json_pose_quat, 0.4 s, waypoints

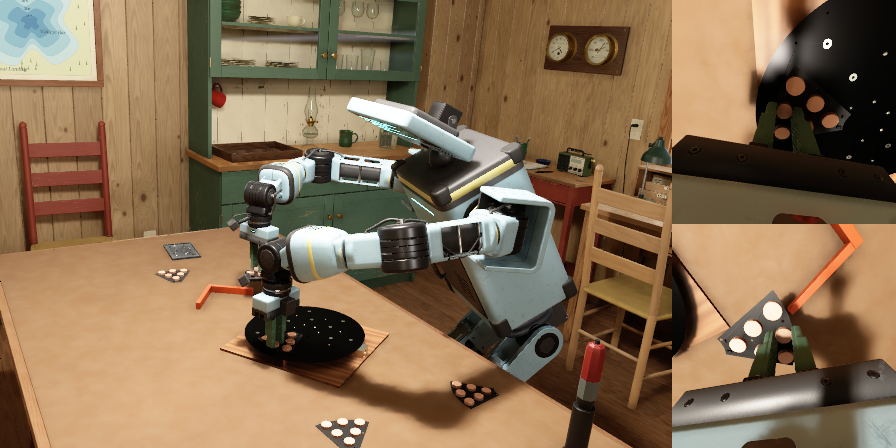R 588 -164 93, 1 1 -100, 62 -79 0, 20. L 585 201 48, 0 0 -100, -77 -64 0, 20. Base. Camera 773 1461 719, -23 -93 -29, -97 22 6
{"right": {"position": [0.588, -0.164, 0.093], "rotation": [0.003, -0.945, -0.327, -0.005], "gripper": 0.020}, "left": {"position": [0.585, 0.201, 0.048], "rotation": [0.001, -0.906, 0.424, 0.002], "gripper": 0.020}, "base": [0.000, 0.000, 0.000]}

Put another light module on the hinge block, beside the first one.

{"right": {"rotation": [0.003, -0.945, -0.328, -0.005], "gripper": 0.000}, "left": {"position": [0.586, 0.202, 0.042], "gripper": 0.000}}
